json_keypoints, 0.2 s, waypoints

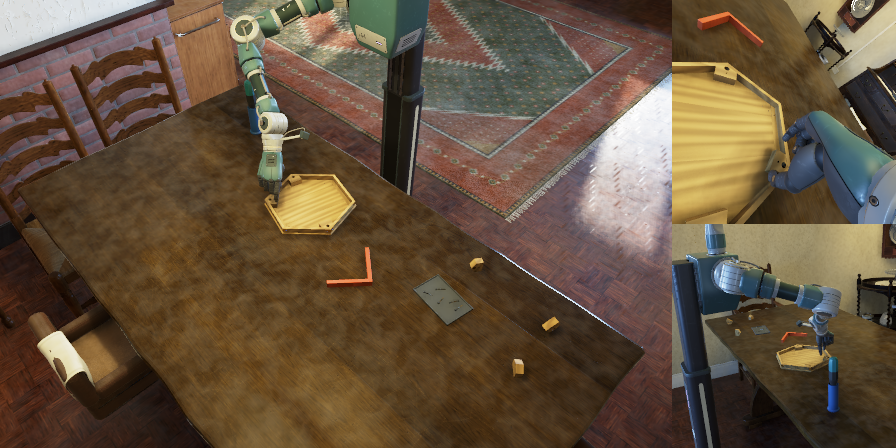R 544 30 824, 1 -1 -100, 73 68 0, 33, tips 15 14 124, 15 80 125, 6 44 74, -10 40 65, -21 39 59. Base. Camera 1262 1110 2011, -46 -51 -72, -73 68 -2
{"arm": {"points": [542.3, 31.9, 943.5, 524.6, 12.4, 823.5, 563.3, 48.5, 823.6], "thumb": [14.6, 14.1, 124.4], "index": [14.9, 80.2, 125.4], "middle": [6.2, 43.7, 73.9], "ring": [-10.1, 40.3, 65.4], "little": [-21.5, 39.5, 59.4]}, "base": [0.0, 0.0, 0.000]}

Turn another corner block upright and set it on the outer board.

{"arm": {"points": [542.3, 32.0, 948.4, 524.0, 12.3, 828.4, 563.1, 48.8, 828.4], "thumb": [14.7, 14.0, 124.3], "index": [15.0, 80.7, 125.4], "middle": [6.2, 43.7, 74.0], "ring": [-10.1, 40.6, 65.9], "little": [-21.5, 39.5, 59.5]}}
